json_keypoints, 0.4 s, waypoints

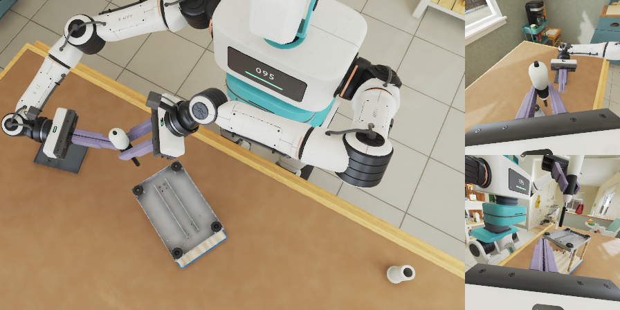R 429 -296 198, -34 93 -12, 94 34 0, 2. L 452 -198 349, 46 -63 -63, -81 -59 -1, 29. Base. Camera 624 176 1220, -30 -16 -94, -49 87 0
{"right": {"points": [469.2, -408.0, 211.8, 418.6, -299.5, 197.7, 439.0, -292.2, 197.7]}, "left": {"points": [397.5, -122.8, 424.3, 432.6, -212.3, 348.5, 472.2, -183.6, 348.8]}, "base": [0.0, 0.0, 0.000]}

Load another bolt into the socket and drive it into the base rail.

{"right": {"points": [469.1, -408.1, 211.6, 419.3, -299.4, 197.6, 438.1, -292.6, 197.6]}, "left": {"points": [395.4, -191.8, 440.4, 424.1, -282.1, 366.1, 442.4, -274.2, 366.2]}, "base": [-0.6, 0.0, 0.000]}
